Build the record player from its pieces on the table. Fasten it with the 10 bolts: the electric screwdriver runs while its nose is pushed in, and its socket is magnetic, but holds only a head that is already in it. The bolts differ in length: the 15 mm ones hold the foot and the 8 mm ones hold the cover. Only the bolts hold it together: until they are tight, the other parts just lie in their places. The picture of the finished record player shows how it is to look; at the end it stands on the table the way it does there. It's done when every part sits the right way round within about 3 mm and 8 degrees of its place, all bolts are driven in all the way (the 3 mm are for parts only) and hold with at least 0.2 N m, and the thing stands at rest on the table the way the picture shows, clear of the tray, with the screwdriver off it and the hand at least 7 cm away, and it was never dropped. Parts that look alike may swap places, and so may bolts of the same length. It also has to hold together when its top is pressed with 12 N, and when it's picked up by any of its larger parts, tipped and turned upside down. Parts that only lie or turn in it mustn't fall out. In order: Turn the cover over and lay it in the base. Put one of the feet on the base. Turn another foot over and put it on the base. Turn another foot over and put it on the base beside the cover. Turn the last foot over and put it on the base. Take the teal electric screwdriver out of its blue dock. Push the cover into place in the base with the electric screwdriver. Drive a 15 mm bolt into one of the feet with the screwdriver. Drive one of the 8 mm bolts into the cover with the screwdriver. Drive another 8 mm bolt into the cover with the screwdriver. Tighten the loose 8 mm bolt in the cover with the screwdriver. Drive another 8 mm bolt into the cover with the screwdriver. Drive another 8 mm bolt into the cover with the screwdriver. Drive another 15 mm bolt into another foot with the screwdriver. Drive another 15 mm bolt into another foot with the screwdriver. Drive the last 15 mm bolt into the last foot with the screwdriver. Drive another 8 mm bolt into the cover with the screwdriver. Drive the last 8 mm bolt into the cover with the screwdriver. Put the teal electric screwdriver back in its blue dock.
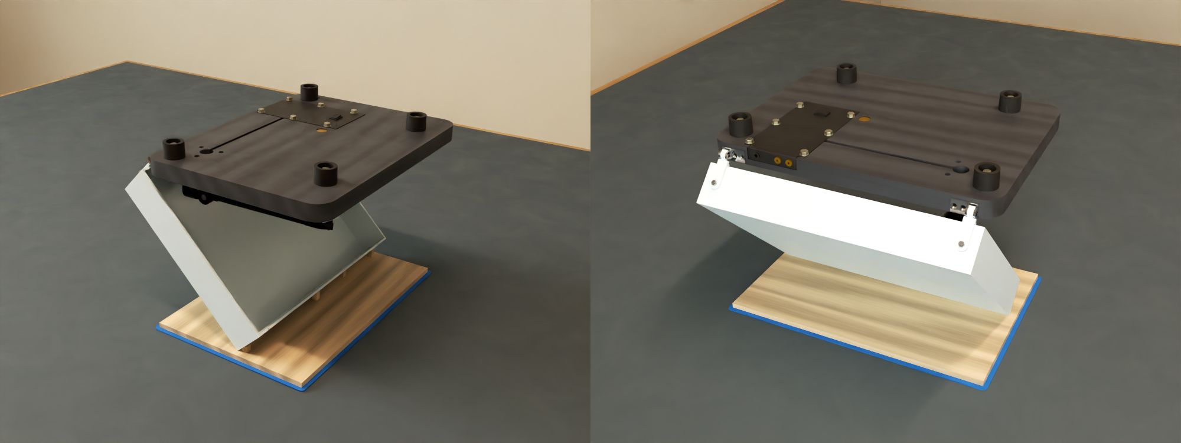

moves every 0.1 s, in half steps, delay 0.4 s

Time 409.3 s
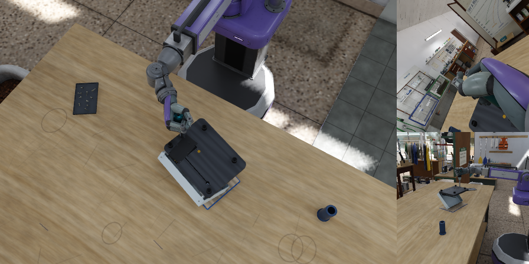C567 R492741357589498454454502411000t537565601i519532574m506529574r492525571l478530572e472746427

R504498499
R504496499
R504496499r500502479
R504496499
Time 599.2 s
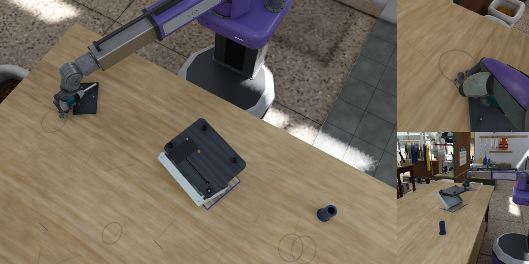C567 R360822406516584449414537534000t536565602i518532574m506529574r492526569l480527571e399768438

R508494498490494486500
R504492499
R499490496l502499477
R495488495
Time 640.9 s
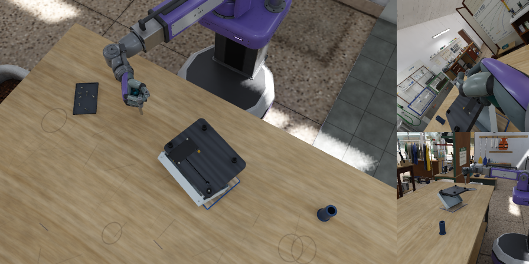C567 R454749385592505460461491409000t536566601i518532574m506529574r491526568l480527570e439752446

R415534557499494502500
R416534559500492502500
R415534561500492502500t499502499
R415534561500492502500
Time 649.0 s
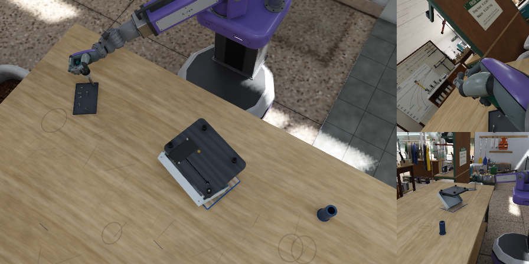C567 R378780427492502400401489508000t536565602i518532574m506529574r492526568l480527570e432779483

R515496500502466500500
R513496503502466501500
R511498501502472501500
R507498502502482500500l503500480
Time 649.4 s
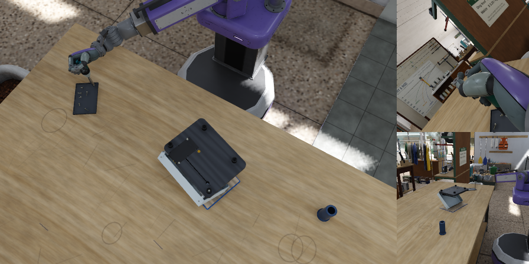C567 R380779427500501400401489500000t536565602i518532574m506529574r492526568l480527570e430778485

R504496501502490500500
R502496501
hold
hold
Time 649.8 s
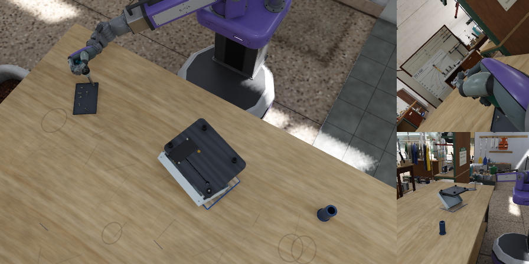C567 R383778427521502402403489478000t536565602i518532574m506529574r492526568l480527570e422778489

Rl502500480
hold
hold
hold
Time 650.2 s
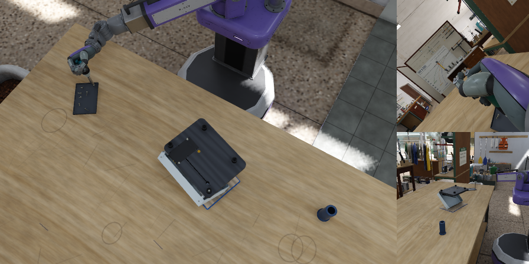C567 R384778427526502403404490474000t536565602i518532574m506529574r492526568l480527570e421778489

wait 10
Rl502499480
hold
hold
hold
hold
Rt498503498l502500480
hold
hold
R502502501500500502500
R500510502
R501512504
R500510502500500500500t499502499l503500480
R502506501
R502504500
R498500500502506501500
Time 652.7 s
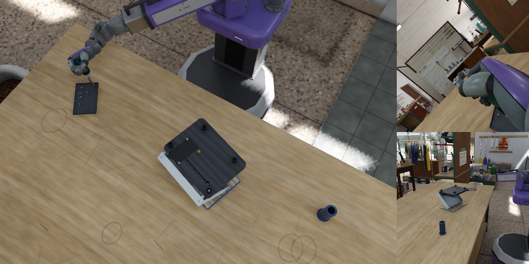C567 R384780427526502403404489474000t535566601i518532574m506529574r492526568l480527570e421779489

R496500499502512501500
R492498500500522500500
R489498499500532500500t498502500r499503485
R487498499500538500500l502499480
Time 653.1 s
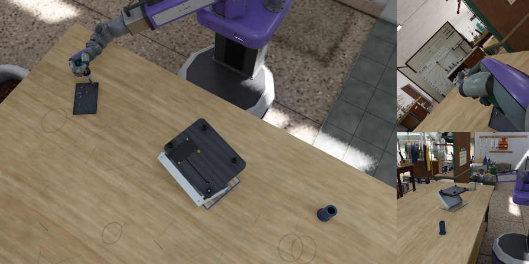C567 R384781427525502403404489475000t536566601i518532574m506529574r492526568l481527570e421781489

R486498502500538500500
R488498501500534500500
R490498501502526500500
R494498500502516500500
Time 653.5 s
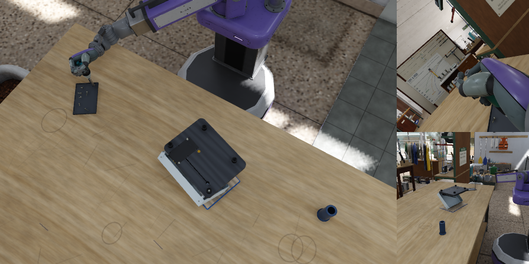C567 R381781427509502400401488491000t536565602i518532574m506529574r492526568l480527570e426781487

R496496501
R500492500
R500490500t499502498l502500480
R500490500
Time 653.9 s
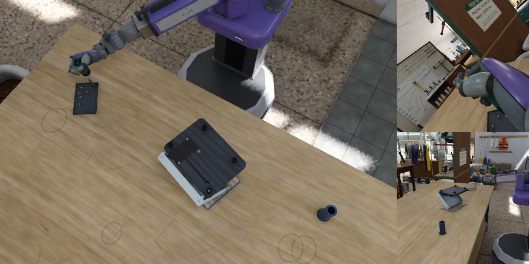C567 R378781427489502401401488511000t536565602i518532574m506529574r491526568l480527570e433780483

R502492501
R504492501500496500500
R506492500500490500500r500503485
R508492500502480500500
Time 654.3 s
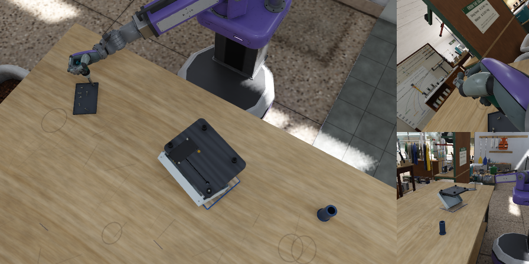C567 R377780427487502401402488513000t536565602i518532574m506529574r491526568l480527570e433780482

R512492499502474500500l503500480
R512494499502470500500
R514496498502470500500
R511498501502474500500
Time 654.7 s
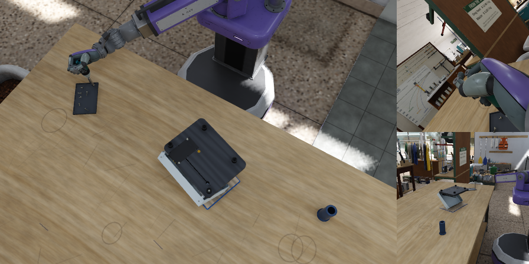C567 R378779427491501400401488508000t536565601i518532574m506529574r492526568l480527570e433779483

R507498504500482500500
R505498503500490500500
hold
R502498501502498501500
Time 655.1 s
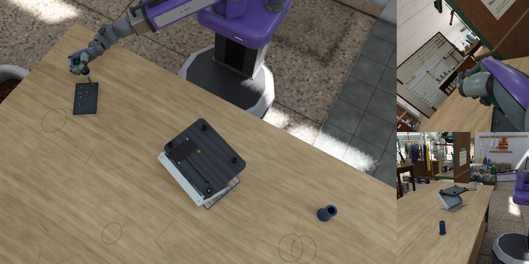C567 R381778426511502401401489489000t536565601i518532574m506529574r492526568l480527570e427778486

hold
R500496500t498502500l502499480
hold
hold
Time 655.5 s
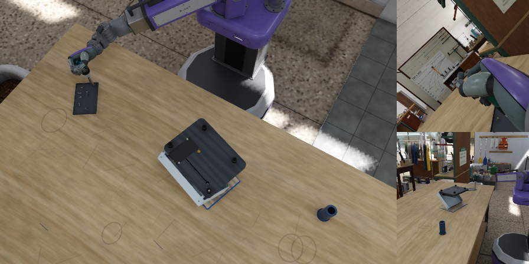C567 R382779426517501401402489483000t536565601i518532574m506529574r492526568l480527570e424779488

R500498502
Rl502500480
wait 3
Rt498502498
hold
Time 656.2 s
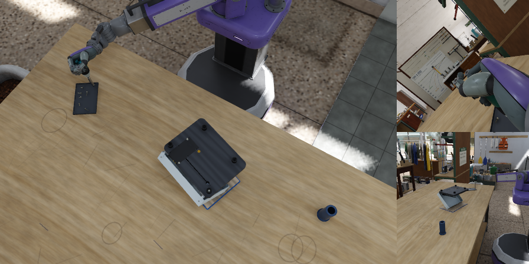C567 R382778427517502402402489482000t536565601i518532574m506529574r492526568l480527570e424778488

hold
Rt499502499
hold
Rl503500480
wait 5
Rl502500480
hold
hold
R502500500
R500508502
R500512502
R499510502
R500506500
R500504500
R500502500500504500500
R498500500500508500500
